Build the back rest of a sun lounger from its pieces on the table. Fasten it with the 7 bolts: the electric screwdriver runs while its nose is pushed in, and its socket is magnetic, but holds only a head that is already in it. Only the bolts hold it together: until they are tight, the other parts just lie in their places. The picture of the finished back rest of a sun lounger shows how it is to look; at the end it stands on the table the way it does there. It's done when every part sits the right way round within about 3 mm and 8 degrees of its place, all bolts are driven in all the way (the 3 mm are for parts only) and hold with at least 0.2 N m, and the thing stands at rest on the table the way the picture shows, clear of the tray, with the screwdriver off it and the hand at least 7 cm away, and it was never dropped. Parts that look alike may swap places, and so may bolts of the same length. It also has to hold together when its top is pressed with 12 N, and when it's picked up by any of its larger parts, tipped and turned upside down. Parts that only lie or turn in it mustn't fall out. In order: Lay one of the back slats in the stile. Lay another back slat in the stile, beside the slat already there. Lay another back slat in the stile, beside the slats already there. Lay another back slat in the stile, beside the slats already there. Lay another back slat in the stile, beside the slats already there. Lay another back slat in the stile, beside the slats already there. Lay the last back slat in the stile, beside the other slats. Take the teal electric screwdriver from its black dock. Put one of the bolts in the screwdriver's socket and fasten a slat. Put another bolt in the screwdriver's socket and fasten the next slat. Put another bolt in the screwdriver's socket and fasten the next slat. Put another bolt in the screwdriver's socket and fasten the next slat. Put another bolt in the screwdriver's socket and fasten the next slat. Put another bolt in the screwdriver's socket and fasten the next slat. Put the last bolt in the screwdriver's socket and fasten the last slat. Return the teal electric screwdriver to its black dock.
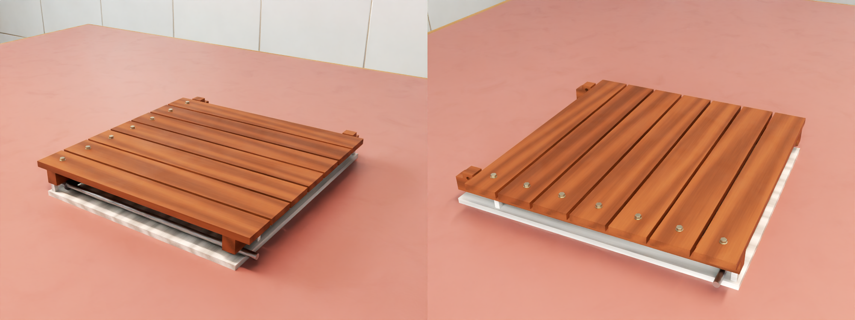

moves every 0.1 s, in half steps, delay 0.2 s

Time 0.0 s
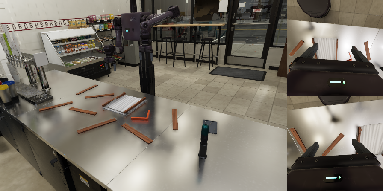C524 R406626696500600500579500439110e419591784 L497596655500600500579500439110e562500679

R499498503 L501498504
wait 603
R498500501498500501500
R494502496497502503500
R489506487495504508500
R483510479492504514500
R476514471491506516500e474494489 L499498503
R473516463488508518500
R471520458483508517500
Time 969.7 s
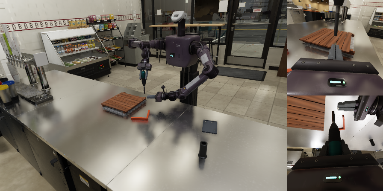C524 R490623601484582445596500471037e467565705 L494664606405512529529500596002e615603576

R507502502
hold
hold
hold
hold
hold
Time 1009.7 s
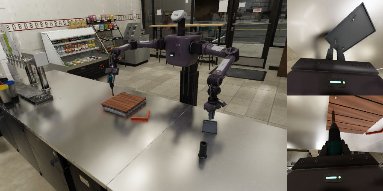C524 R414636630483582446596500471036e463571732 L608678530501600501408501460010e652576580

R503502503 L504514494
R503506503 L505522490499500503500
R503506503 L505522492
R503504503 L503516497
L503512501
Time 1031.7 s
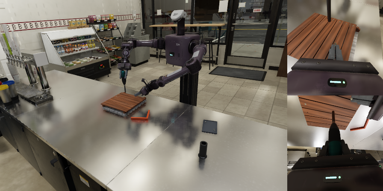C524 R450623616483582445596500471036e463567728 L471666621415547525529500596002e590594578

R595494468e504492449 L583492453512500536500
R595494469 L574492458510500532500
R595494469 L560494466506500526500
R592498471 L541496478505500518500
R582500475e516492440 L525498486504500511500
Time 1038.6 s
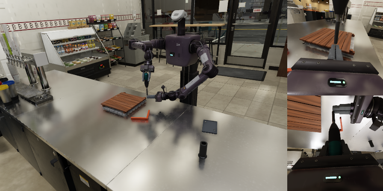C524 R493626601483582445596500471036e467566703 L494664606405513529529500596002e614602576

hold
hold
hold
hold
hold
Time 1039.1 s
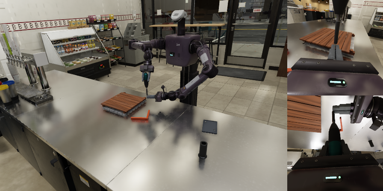C524 R493626601484582445596499471036e467566703 L494664606405513529529500596002e614602576

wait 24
R503502501
R503506501
R503508503
R503508503
R503510503 L499492503499500503500
hold
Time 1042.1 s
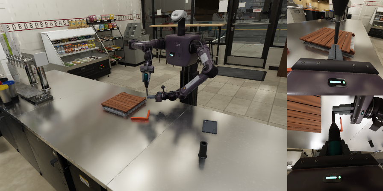C524 R493627601483582445596500471036e467567703 L494664606405514529529500596001e614602576

R503508503
hold
R503502503
R501498502
R501498502
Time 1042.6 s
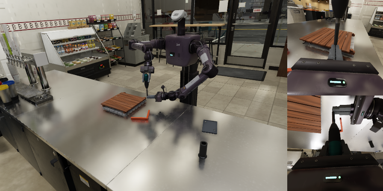C524 R493628601483582445596500471036e467567703 L494664606405513529529500596001e614602576

R501498504
Re500496500
hold
hold
hold
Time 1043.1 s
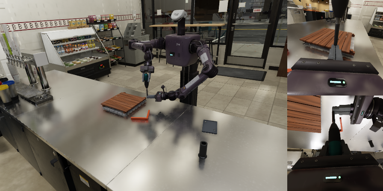C524 R493627601483582445596500471036e467566703 L494664606405513529529500596001e614601576

hold
hold
hold
hold
hold
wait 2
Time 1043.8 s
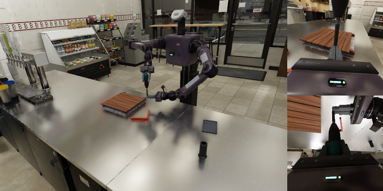C524 R493627601484582445596500471036e467566703 L494664606405513529529500596000e614602576

hold
hold
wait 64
L501496502501500502514
L501496502501500502509
hold
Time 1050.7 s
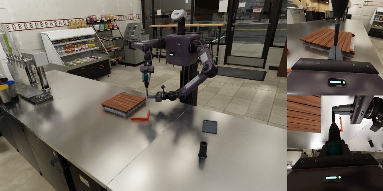C524 R493627601484582445596500471036e467566703 L494664606405513529529500596000e614602576

hold
hold
R502496499 L505496502
R501494502 L510496498
R493490505 L519496495501500497500
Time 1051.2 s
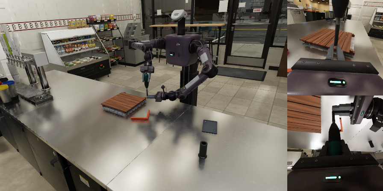C524 R494627601484582445596500471036e467566703 L494664606405512529529500596009e614602576

R479488508 L532498490506498493500
R459490511 L548504479511498485500
R443492513 L561506470517496476500
R426500518 L570508460522492468500
R412506521 L574514452530490461500
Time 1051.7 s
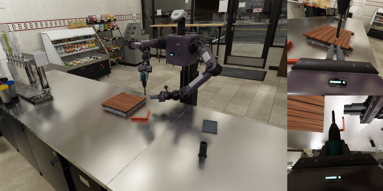C524 R485626603484582445596499471036e466567709 L505664601406521528526489596009e624596575

R406508523e491506549 L578516446533486457500
R404506524 L579514444532482455500e555450504
R404508524e497504536 L581514443529480454500
R407512525 L582516445529478454500e550470513
R406506523e500500522 L580512441528474455500
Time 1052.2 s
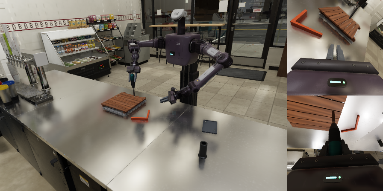C524 R459630609484582446596499471036e463569721 L526668585417549524500456590009e641581575

R407512525 L586518445526472456500e535484514
R404504522e500498506 L583512442522470457500
R409514525 L584516446522468457500e521492509
R406506523e501498491 L580510441518464459500
R408512527 L587514443518462457505e510500505
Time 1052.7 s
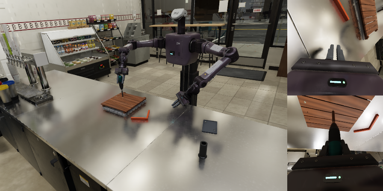C524 R432633615484582445596500471036e463571726 L549672569436575519456445571009e651575579

R414502521e500496478 L584508440514460458500
R430510523 L587512443512460459500e497504497
R445494513499500503500 L584506440509458462500
R466500511 L584510440506456461497
R484502508 L585512442503456463500
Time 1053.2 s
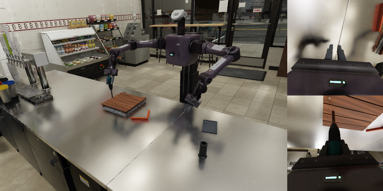C524 R410635620484582445596500471036e463570722 L573676552464593510415463538014e654574581

L583508442501456463500
L577506449498458467500
R503496503 L564504454495464472500
L549504466496474478500e473496485
L534502478497482486500
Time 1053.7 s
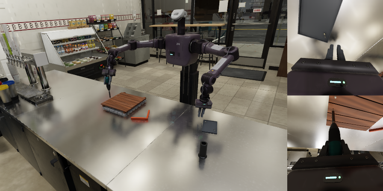C524 R408636621483582445596500471036e463570721 L595678536494600501400494497011e650574579

L519498488497490493500
hold
hold
hold
hold
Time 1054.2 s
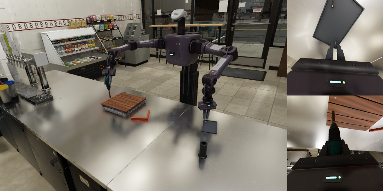C524 R408636621483582445596500471036e463570721 L599679533499600500400499490011e648574578

hold
hold
hold
hold
hold
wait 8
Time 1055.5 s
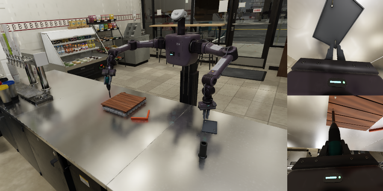C524 R408636621483582445596500471036e463570721 L599679533499600500400499491011e648574578

hold
hold
hold
hold
hold
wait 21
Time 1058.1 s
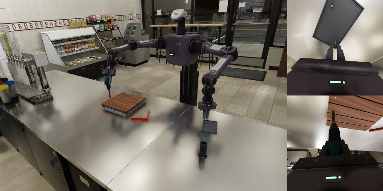C524 R408636621483582445596500471036e463570721 L599679533499600500400499491011e648574578

hold
hold
hold
hold
hold
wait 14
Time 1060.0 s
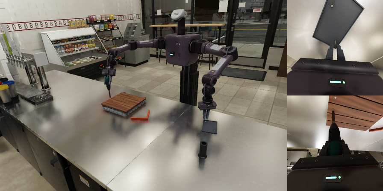C524 R408636621483582445596500471036e463570721 L599679533499600500400499491011e648574578

hold
hold
hold
hold
hold
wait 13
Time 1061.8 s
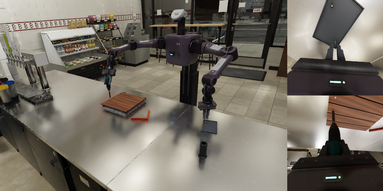C524 R408636621483582445596500471036e463570721 L599679533499600500400499491011e648574578

hold
hold
hold
hold
hold
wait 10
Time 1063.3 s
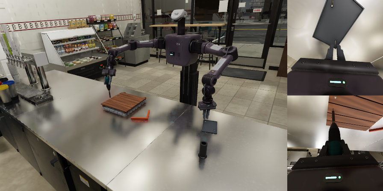C524 R408636621483582445596500471036e463570721 L599679533499600500400499491011e648574578

hold
hold
hold
hold
hold
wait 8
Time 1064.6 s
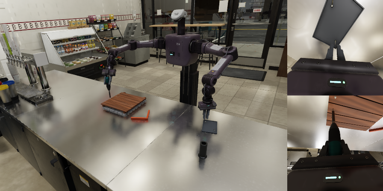C524 R408636621483582445596500471036e463570721 L599679533499600500400499491011e648574578

hold
hold
hold
hold
hold
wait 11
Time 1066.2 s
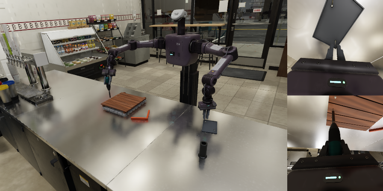C524 R408636621483582445596500471036e463570721 L599679533499600500400499491011e648574578

hold
hold
hold
hold
hold
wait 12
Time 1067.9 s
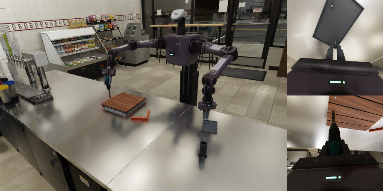C524 R408636621483582445596500471036e463570721 L599679533499600500400499491011e648574578

hold
hold
hold
hold
hold
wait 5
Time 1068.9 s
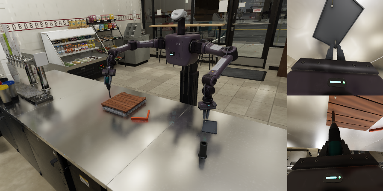C524 R408636621483582445596500471036e463570721 L599679533499600500400499491011e648574578

hold
hold
hold
hold
hold
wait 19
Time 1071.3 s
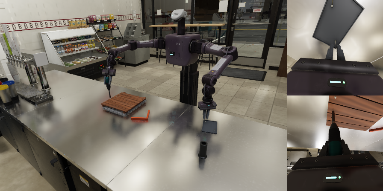C524 R408636621483582445596500471036e463570721 L599679533499600500400499491011e648574578

hold
hold
hold
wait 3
R501500504 L502504495
R503504503 L504512481499500498500
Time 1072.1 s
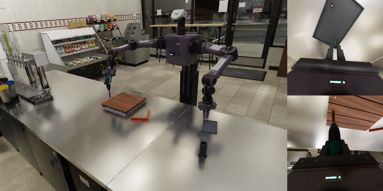C524 R408636621483582445596500471036e463570721 L599679533499600500400499491011e648574578

R503506503 L503518475
R503506503 L502518482
R501504504 L503516492
L502512499
R501500504 L501508502498500501489
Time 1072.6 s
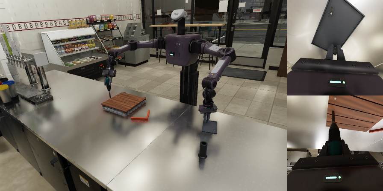C524 R408638621483582445596500471036e463571721 L599684528500600500400500491011e643575576

R501500502
hold
R502500499
hold
R499500498
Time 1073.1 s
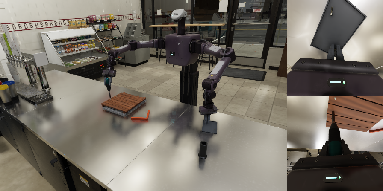C524 R408638621483582446596500471036e463571720 L599685528500600499400500491006e643576575

R499500498
R499498498 L501494502
L504492499
L510494492
L512496491
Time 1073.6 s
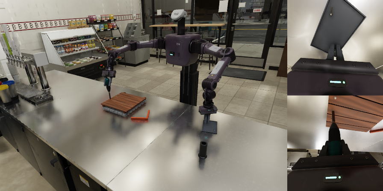C524 R408639620484583446596500471036e464571719 L599684528500600499400500491006e643575576

R501496504 L509500495
R502498506 L505502496
R502500506 L504502499
R502500506 L501500502500500500515
L501500504500500500505
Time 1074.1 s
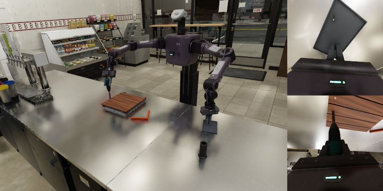C524 R408639620483582445596500471036e463571719 L601685526500600499400500491006e642576575

L501498502
hold
hold
hold
hold
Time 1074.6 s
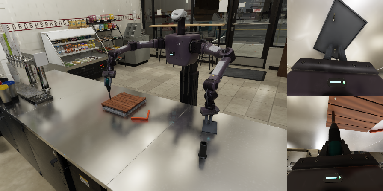C524 R408639620483582445596500471036e463571720 L601685526500600500400500491011e642576575

hold
hold
hold
L501498504
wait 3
L501496502
L501494502
L500492506
L499494515
L499496520
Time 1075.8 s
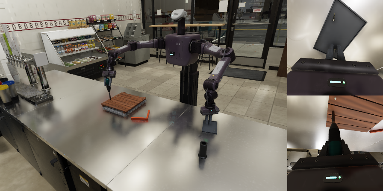C524 R408639620483582445596500471036e463571720 L601684526500600500400500491011e643576575

L499498524
L497500520
L499502513
L500502506
L501502504
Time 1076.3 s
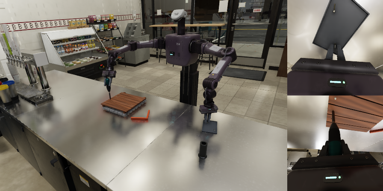C524 R408639620483582445596500471036e463571720 L601685531500600499400500491011e645575576

hold
L501500502
L501500502500500500489
hold
hold
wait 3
